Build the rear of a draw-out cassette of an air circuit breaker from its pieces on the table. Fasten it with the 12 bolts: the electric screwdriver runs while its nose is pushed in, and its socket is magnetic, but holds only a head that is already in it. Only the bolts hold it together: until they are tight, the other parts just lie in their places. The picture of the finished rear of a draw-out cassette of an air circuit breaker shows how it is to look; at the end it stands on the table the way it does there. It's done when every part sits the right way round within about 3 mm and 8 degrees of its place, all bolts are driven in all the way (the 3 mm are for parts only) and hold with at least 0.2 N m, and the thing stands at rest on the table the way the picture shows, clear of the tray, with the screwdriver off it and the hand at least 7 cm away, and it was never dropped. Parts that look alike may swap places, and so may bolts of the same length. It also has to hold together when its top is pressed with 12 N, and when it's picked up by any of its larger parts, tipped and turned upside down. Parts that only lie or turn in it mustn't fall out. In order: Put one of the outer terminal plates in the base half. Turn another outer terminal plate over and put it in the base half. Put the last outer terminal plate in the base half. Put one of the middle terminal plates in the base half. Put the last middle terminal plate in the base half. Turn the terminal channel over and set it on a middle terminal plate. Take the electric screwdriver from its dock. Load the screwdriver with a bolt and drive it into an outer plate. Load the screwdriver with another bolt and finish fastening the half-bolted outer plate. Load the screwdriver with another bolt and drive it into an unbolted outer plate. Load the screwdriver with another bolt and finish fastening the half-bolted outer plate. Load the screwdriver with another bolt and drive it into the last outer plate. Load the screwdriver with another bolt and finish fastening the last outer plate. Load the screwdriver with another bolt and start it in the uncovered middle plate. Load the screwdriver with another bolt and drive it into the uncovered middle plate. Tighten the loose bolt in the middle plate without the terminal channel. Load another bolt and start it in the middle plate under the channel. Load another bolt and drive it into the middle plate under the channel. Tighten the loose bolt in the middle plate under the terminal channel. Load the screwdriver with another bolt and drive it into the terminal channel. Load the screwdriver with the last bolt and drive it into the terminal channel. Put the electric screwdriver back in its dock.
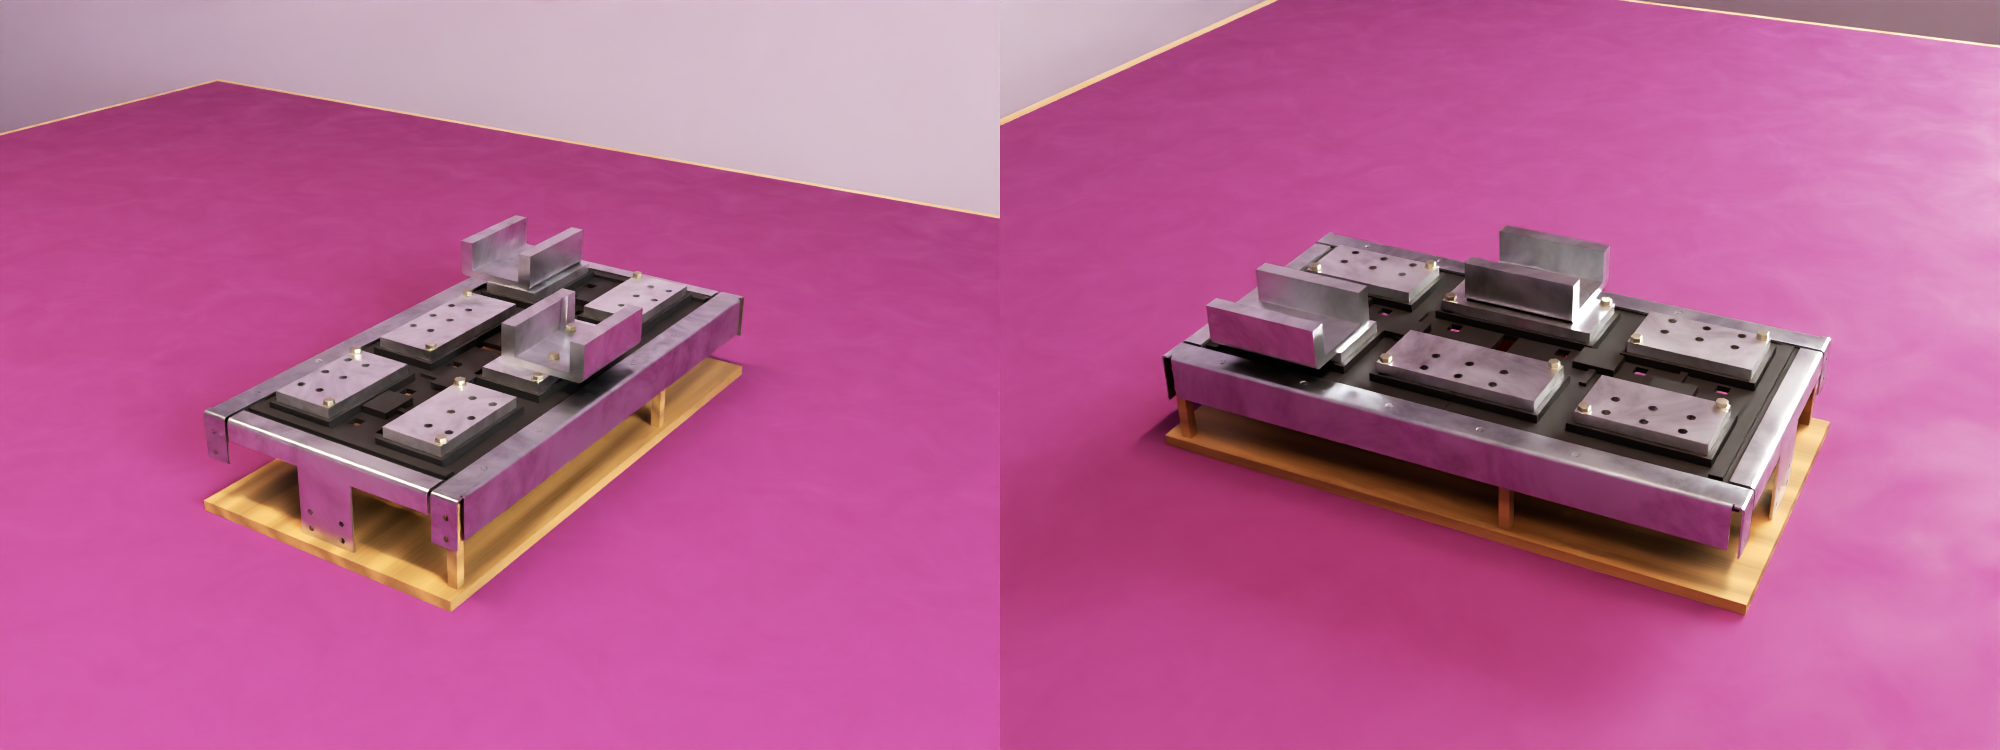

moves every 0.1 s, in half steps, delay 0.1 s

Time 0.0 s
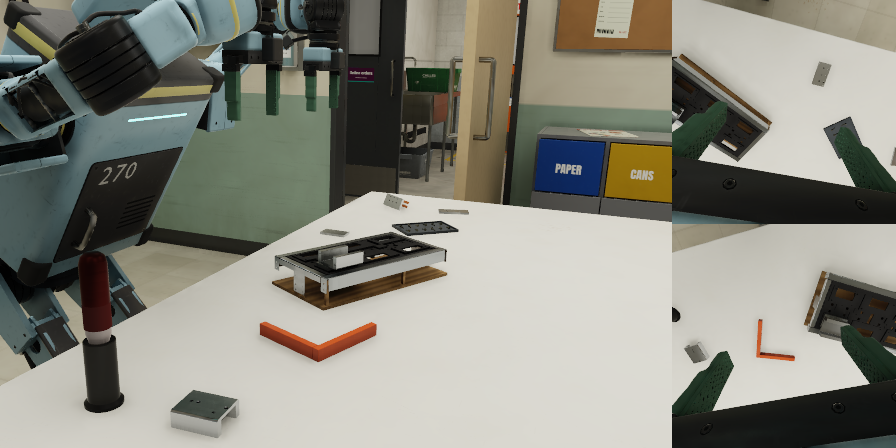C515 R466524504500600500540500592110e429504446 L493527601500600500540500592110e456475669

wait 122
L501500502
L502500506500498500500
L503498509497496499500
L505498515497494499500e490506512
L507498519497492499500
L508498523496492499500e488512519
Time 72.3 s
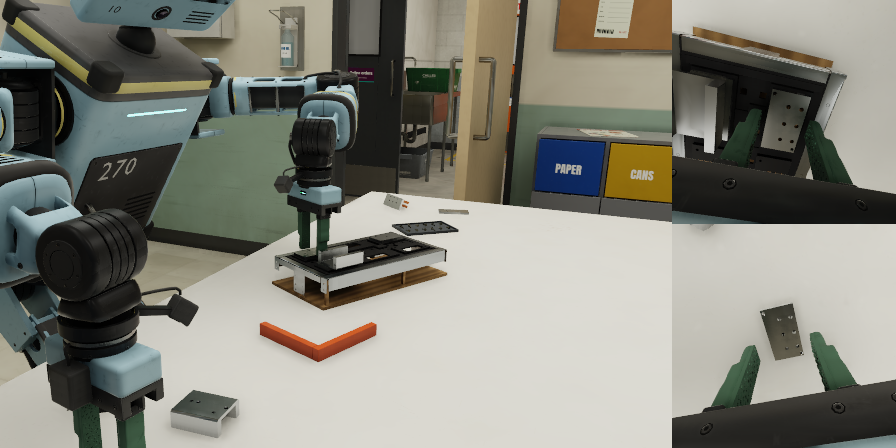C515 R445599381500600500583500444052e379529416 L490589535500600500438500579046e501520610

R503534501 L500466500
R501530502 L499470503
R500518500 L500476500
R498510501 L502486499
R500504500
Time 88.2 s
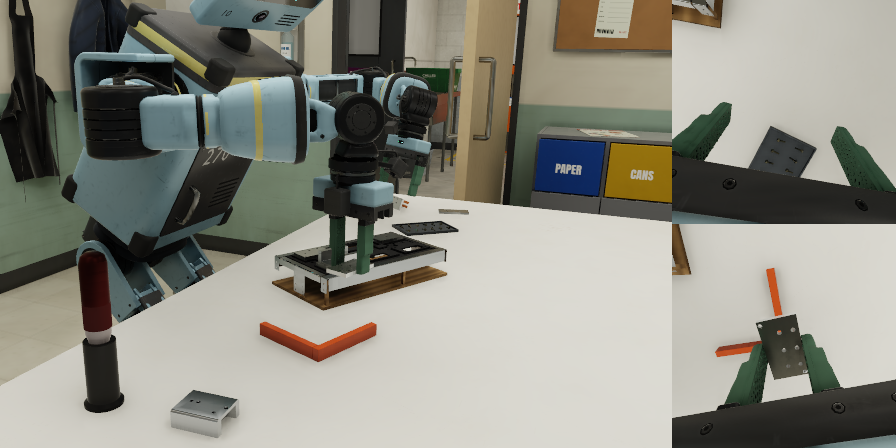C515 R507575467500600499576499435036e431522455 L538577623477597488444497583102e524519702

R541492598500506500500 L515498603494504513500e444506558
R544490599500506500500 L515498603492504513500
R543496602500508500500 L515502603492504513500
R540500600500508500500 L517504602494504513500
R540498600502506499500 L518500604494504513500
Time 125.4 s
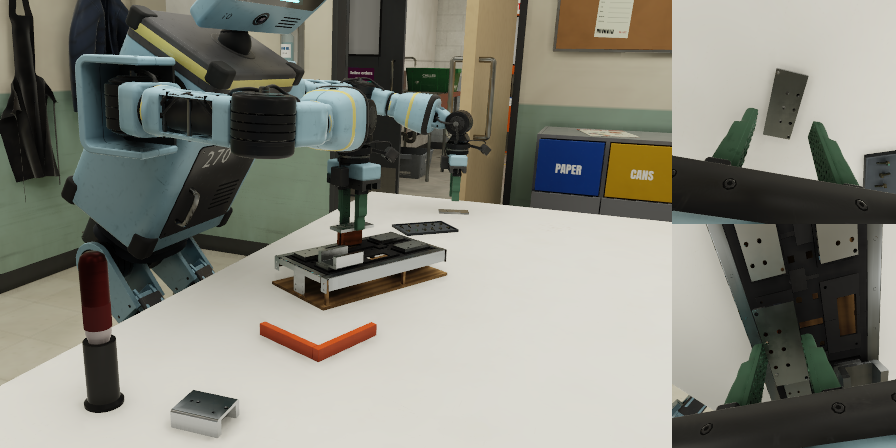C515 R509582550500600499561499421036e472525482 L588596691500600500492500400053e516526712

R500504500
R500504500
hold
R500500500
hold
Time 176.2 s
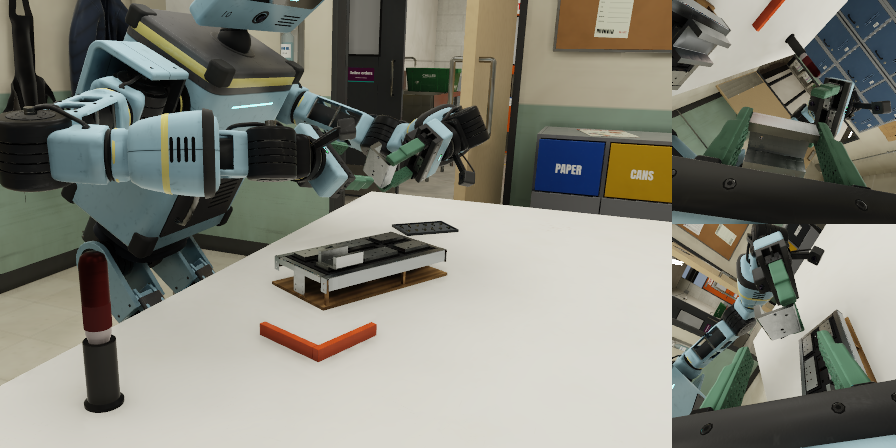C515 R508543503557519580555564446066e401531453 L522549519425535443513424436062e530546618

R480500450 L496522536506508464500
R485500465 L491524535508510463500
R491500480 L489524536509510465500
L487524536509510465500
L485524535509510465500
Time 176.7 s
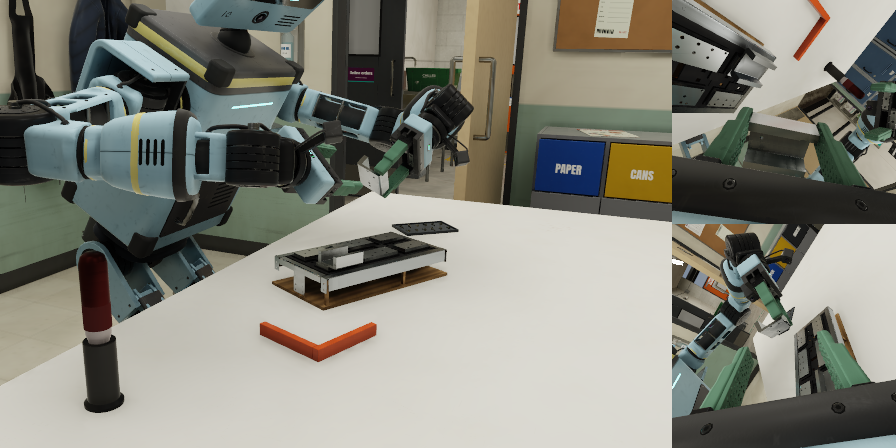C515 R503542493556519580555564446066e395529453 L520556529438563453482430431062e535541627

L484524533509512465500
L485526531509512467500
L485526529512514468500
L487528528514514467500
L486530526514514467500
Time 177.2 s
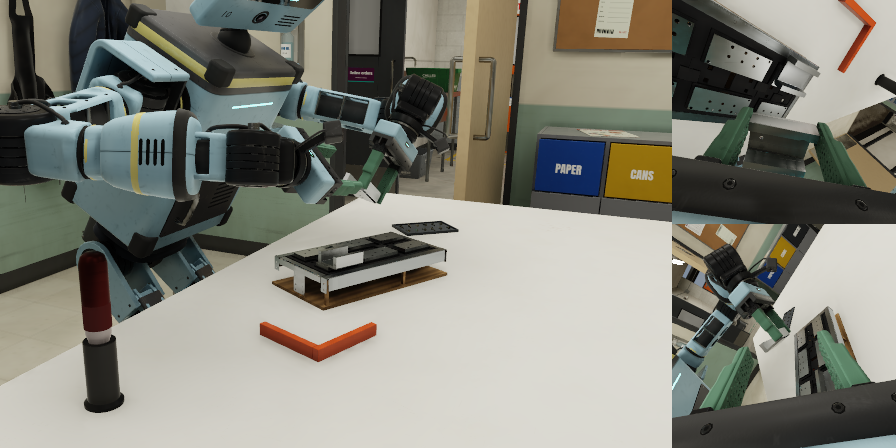C515 R504542493556519580555564446066e395529453 L516563538457584466454448428062e538536631

L486530526512514468500
L486530526515516469500
L488530526515516469500
L487532524515516469500
L490534519517516471500
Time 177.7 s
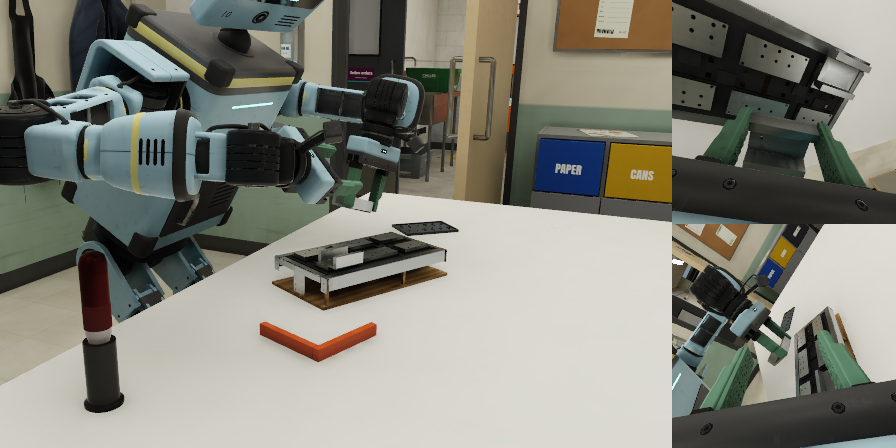C515 R504542493556519580555564446066e396529453 L512571544481597483432474431062e538530629

L495536515516516473500
L496538512513514478500
L497538510511510483500
L498538507509506488500
L501536504
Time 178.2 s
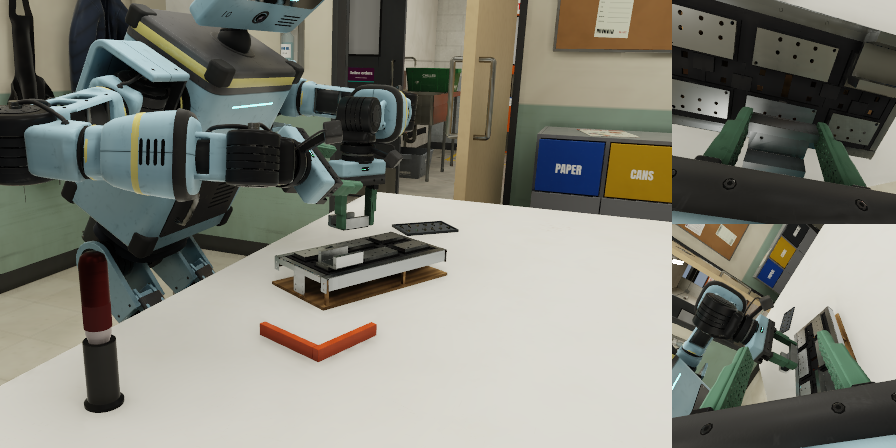C515 R504542493556519580555564446066e396529453 L511582548500600497421498438062e536528623

L501528502
L501518502500500500500
L500510500
L500504500
hold
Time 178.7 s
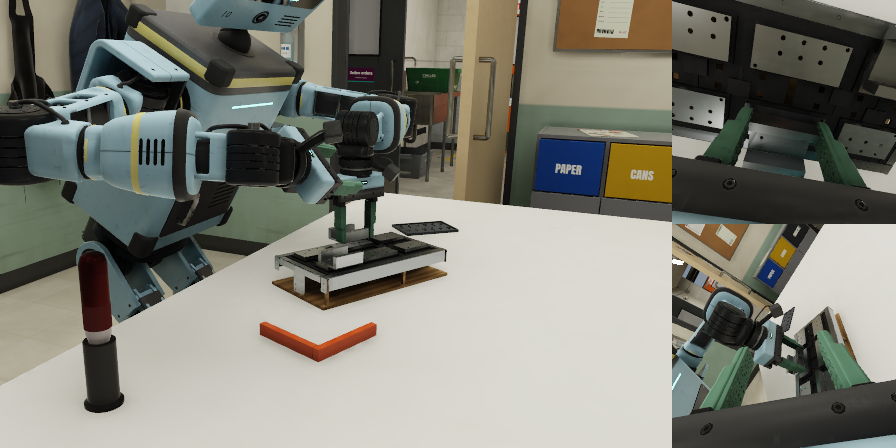C515 R504542493556519580555564446066e396529453 L511587548502600498421500439062e535531622

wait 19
L500500500
L498504501503500501500
L498506501503500503500
L500506500
L500506500
L500506500
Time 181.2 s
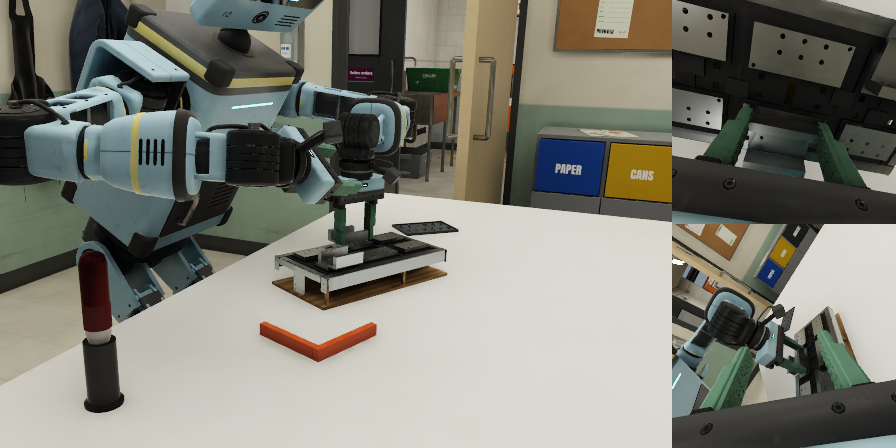C515 R504542493556519580555564446066e396529453 L511588548500600500421500439062e535532622

L500504500
hold
L500502500
hold
hold
hold
L500502500500500500500
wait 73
L500502500500500500514
L500502500500500500510
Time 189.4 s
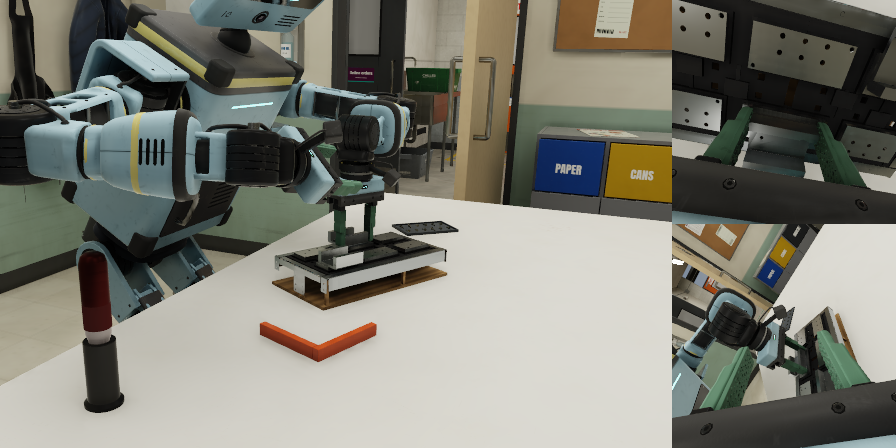C515 R503542493556519580555564446066e396529453 L511589548500600500421500439062e535532621

hold
hold
R500500500500500500490
R494500494499500503500 L500494500
R486500486496500506500 L500488500
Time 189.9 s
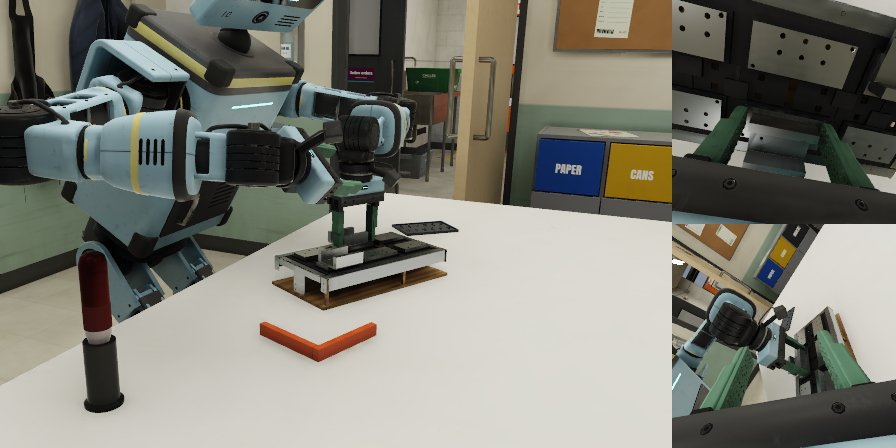C515 R504542493556519580555564446064e396529453 L511589548500600500421500439072e535533621

R472500476490500512500 L498474501
R458502466485502516500 L498462501
R446502456482502521500 L503452509500502500500
R439502448479502524500 L509448520500504500460
R436502444475504526500 L521450541500506500460
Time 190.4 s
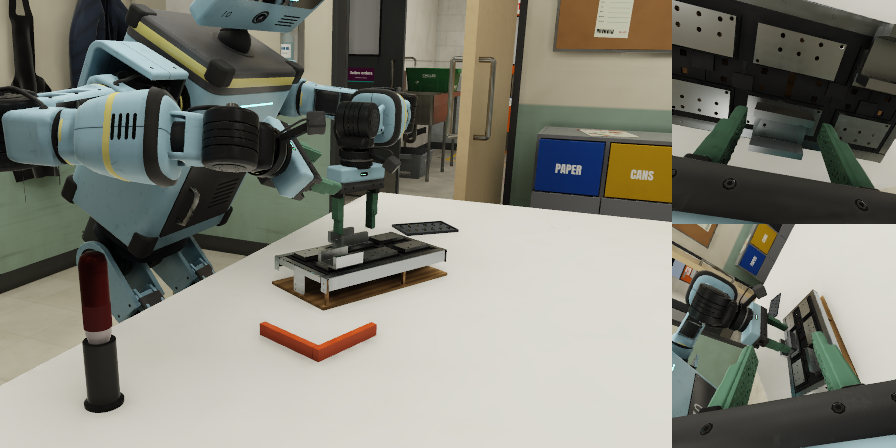C515 R495543485554534577546564439056e389525454 L510581549500600500421500439072e536528622

R433500443473504527500 L530458559500506500460
R433500443476504528500 L538470578502508499460
R432502441476504528500 L542482589502508499469
R432504439475504526500e477496508 L547494591500508500500
R432502439475504526500 L550500593501510502500e509498603
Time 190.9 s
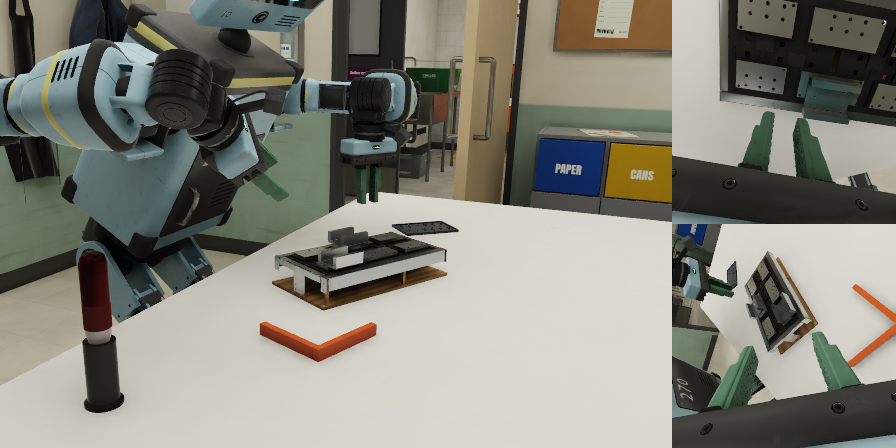C515 R477543469545563563528557423056e379519457 L519571567501600500417501444014e541524640

R430502440475504526500 L550504593503510501500
R430502442475504524500 L548504593500510500500
R430506442473506525500e486500507 L548512593500510500500
R432504441473506525500 L549512591500508500500e482504598
R432502441473506525500 L549516589502508499500
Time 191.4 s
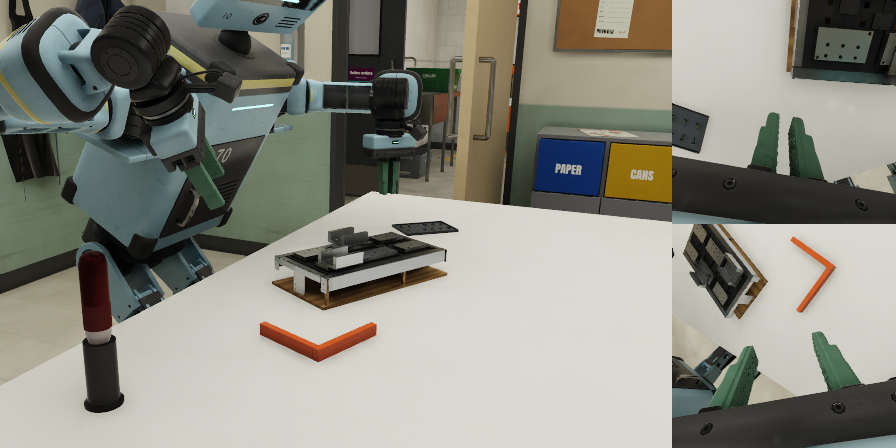C515 R458544452531585544513542410056e374518460 L531573592500600499412500452012e540525669

R432502441473506525500 L547518585502508499500
R432506439475506524500 L546524588500510500500
R432506439474506522500e486498507 L549526589500510500500e461502580
R433510443474508522500 L548532587502508499500
R437516448473506520500 L543540580502508499500
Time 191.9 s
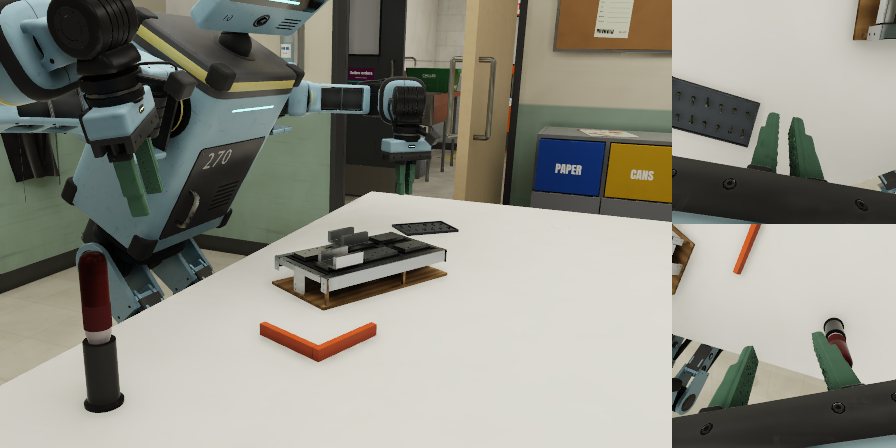C515 R440545436513597519500519402056e369516462 L544578617500600500408500460012e530526693

R449524459479504518500 L538550571500508500500
R463522469483504512500 L532554561500508500500
R478520480490502508500 L524554543500506500500
R490514491495502504500 L513548525500504500500
R497510497 L507534513
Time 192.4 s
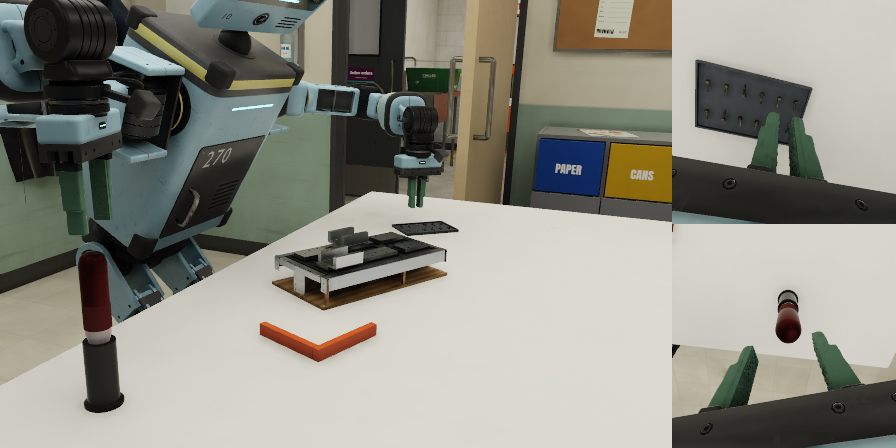C515 R427550425501600501494501400056e364514465 L553591634500600500406500467012e522529705

L501520504
R500500500 L500510500
hold
hold
hold
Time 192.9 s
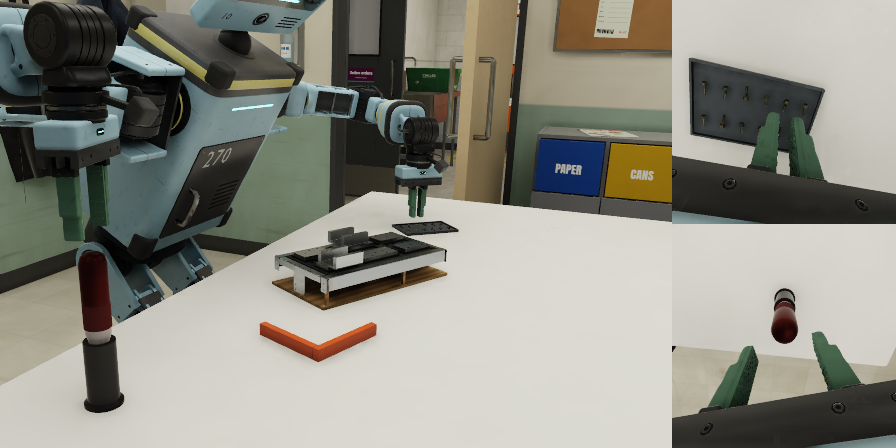C515 R427551425500600500493500400056e364514465 L554597636500600500405500467012e521531705

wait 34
R500506500 L501504502500502500500
R502514499 L499510503500504500500
R502528499 L499518504500504500500
R502542499 L499524504500506500500
R502556499 L499528504500508500500
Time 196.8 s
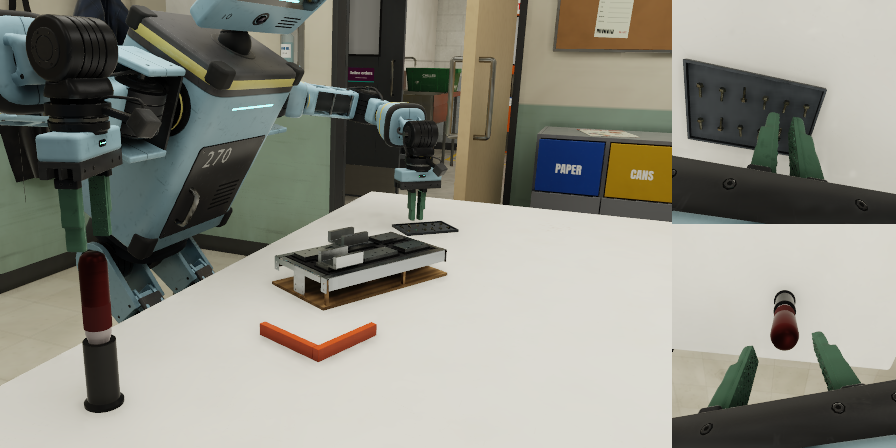C515 R427556425500600501493501400056e364514465 L553599637500600500405500470012e521532706

R501566497498498501500 L499530503500508500500
R501564497 L501524502
R500554500e500508500 L500512500499502498495
R500540500 L500506500e502494499
R502528499
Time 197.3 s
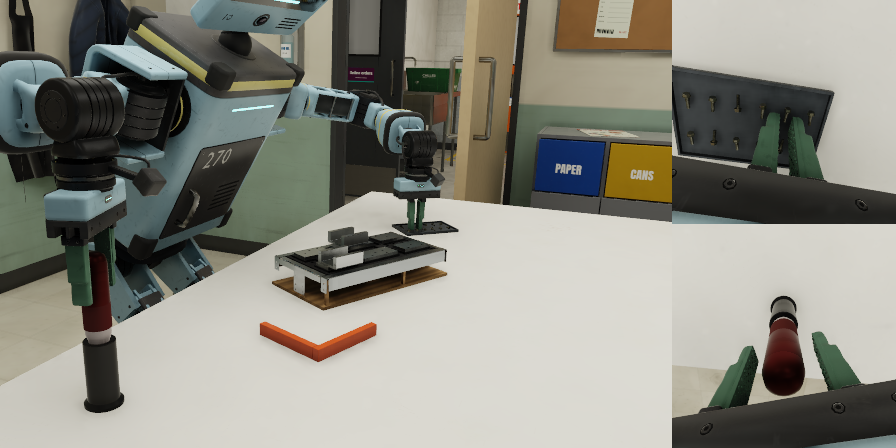C515 R428572424499600500494500400056e363514466 L553605637500600500403500474004e521534705

R502516499
R500508500
L499500498
L501498496
R500500500 L502500495
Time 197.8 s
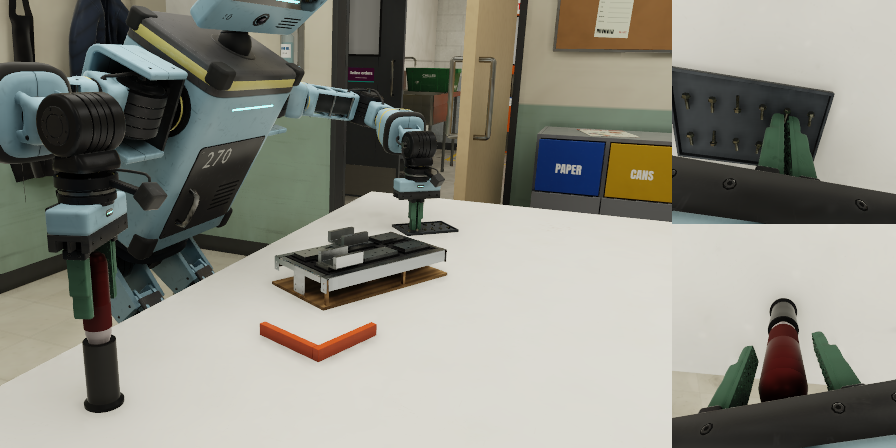C515 R428574424500600500494500400056e363514466 L553605637501600500403500474003e521533705

L501502497
L499504498
L500506500
L500504500
hold
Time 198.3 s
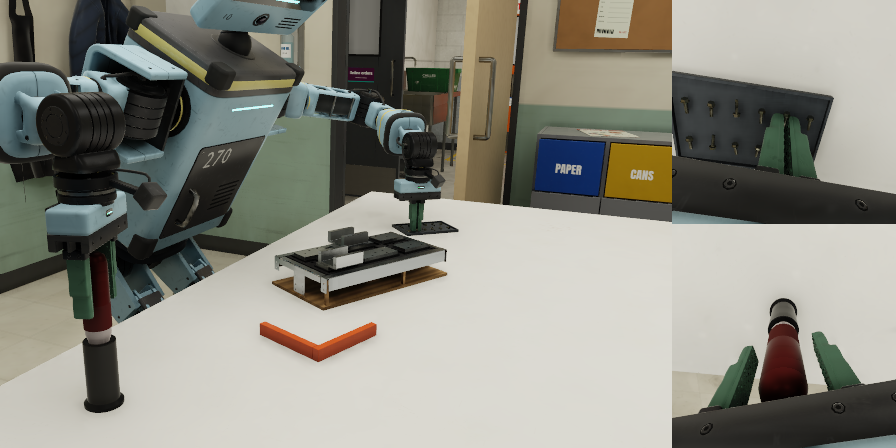C515 R428574424500600500494500400056e363514466 L554606636501600500403501474003e522533704

R500500500500500500460 L500504500500500500495
R500500500500500500460
R500500500500500500460
R502500499500500500460
R501500497500500500467
hold
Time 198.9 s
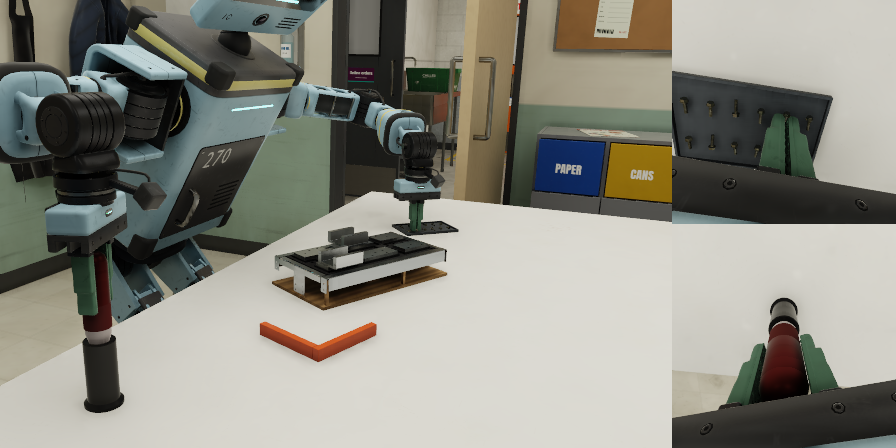C515 R428574425500600500494500400034e363514466 L553606636500600500403500474002e522533704

hold
hold
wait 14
R502494499 L500498500
R502484499 L501490502
R500466500 L502476499498502501500
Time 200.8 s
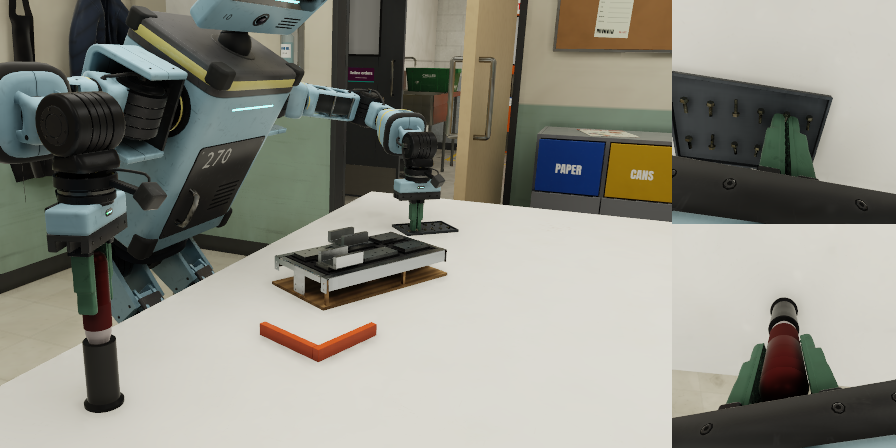C515 R428574424500600500494500400034e363514466 L553605636501600500403500474002e522533704

R500450500 L503464497496506501500
R500436500 L508454493491510503500
R500430500 L515448488486514507500
R506428506e510508492 L523448481482520509500
R515430514502500499500 L530452477477522508500
